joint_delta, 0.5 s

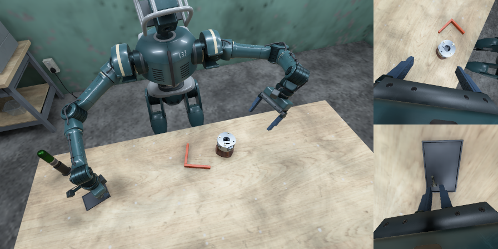R joints 57 55 -62 72 72 -84 69, 511 -421 27, 0 0 -100, -83 -56 0, 19. L joints 74 74 -56 101 111 -89 -46, 443 321 269, 13 -48 -87, -97 -26 0, 104. Torso joints 353. Base. Camera 873 -53 907, -59 8 -80, 21 98 -5

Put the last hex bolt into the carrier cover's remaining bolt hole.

R493495499492497509497500 B500500500
